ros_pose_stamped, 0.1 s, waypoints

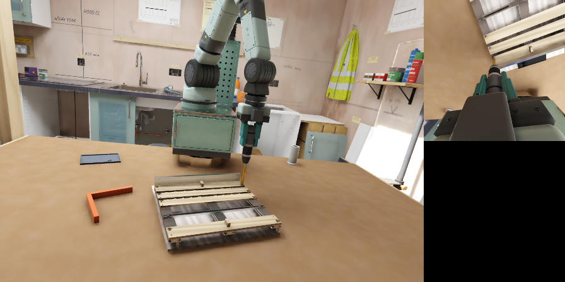R 298 140 950, 0 -1 -100, 13 -99 1, 31. Camera 1062 -43 1160, -96 8 -27, 5 99 11
pose: {position: {x: 0.2980, y: 0.1397, z: 0.9497}, orientation: {x: 0.998, y: 0.066, z: 0.002, w: 0.003}}
gripper: {position: 0.0309}

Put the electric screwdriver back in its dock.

pose: {position: {x: 0.2910, y: 0.1462, z: 0.9599}, orientation: {x: 0.998, y: 0.066, z: 0.002, w: 0.004}}
gripper: {position: 0.0002}
